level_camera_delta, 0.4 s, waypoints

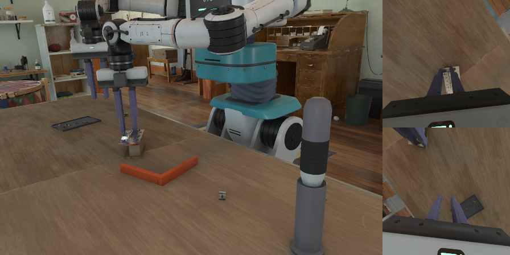R -308 203 1030, 0 100 0, -100 0 -2, 29. L -190 267 864, 1 100 -1, 100 -1 2, 23. Base. Camera 323, -1 30 95, 100 5 0

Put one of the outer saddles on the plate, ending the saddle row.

R500500500 L500495499500500500515 B500500500
